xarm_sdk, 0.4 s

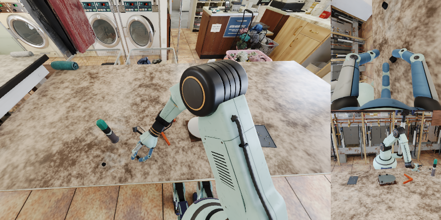R 231 349 35, -55 61 -57, 37 -43 -82, 34, tips 0 -25 147, 22 13 146, -22 12 147. Base. Camera 57 207 639, 62 -3 -78, -4 -100 0
arm.set_servo_cartesian([231.1, 349.0, 34.9, -124.7, 0.6, 42.0])
arm.set_gripper_position(204)
arm.move_thumb(0.0, -25.2, 146.6)
arm.move_index(21.6, 12.7, 146.2)
arm.move_middle(-21.7, 12.5, 146.6)
base.move(0.0, 0.0, 0.0)

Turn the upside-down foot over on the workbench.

arm.set_servo_cartesian([230.6, 348.9, 30.0, -124.8, 0.6, 42.0])
arm.move_thumb(0.0, -25.4, 146.7)
arm.move_index(21.6, 12.8, 146.2)
arm.move_middle(-21.6, 12.9, 147.0)
base.move(0.0, -0.2, 0.0)
